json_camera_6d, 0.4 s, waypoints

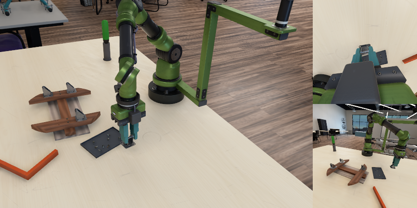R -87 103 903, -3 84 54, -80 30 -51, 24. Camera 674, 3 -84 -54
{"arm": {"position": [-0.087, 0.103, 0.903], "rotation": [0.595, 0.443, -0.670, -0.803, 0.301, -0.514], "gripper": 0.024}}

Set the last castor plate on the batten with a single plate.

{"arm": {"position": [-0.177, 0.080, 0.920], "rotation": [0.112, 0.531, -0.840, -0.993, 0.040, -0.108], "gripper": 0.000}}
